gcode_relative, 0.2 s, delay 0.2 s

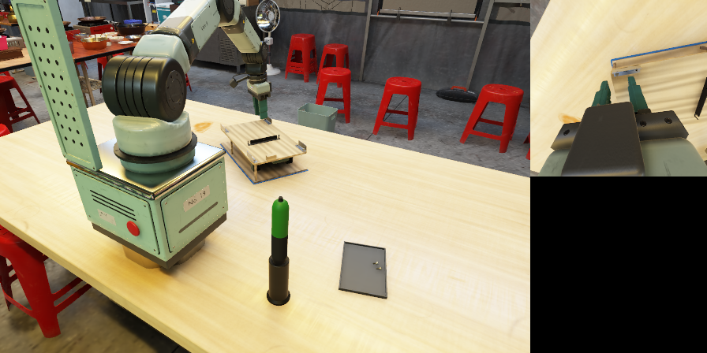R 620 125 99, 8 -5 -100, -53 -85 0, 34. Camera -430 -567 579, 72 46 -51, 54 -84 -1

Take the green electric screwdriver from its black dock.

G4 P0
